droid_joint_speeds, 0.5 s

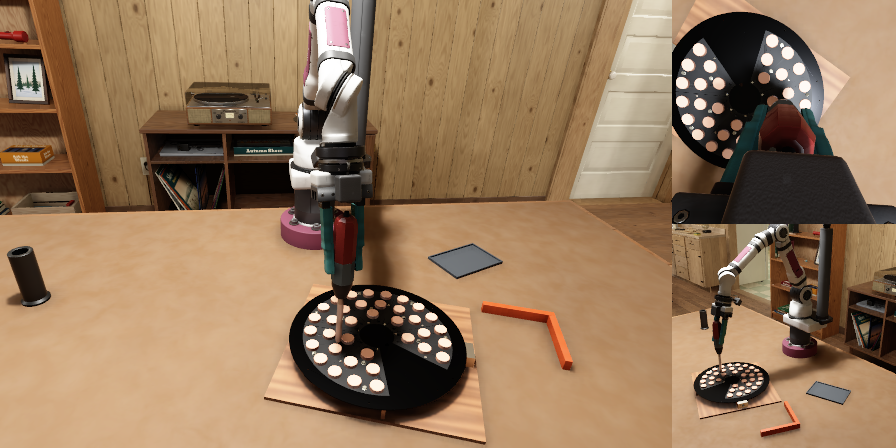R joints 3 19 108 -7 44 -25, 430 -8 183, 26 3 -97, 14 -99 0, 32. Camera 951 -117 520, -88 16 -46, 16 99 4

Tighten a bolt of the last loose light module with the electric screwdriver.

[0.00, 0.03, 0.02, 0.02, -0.06, 0.01, 0.75]
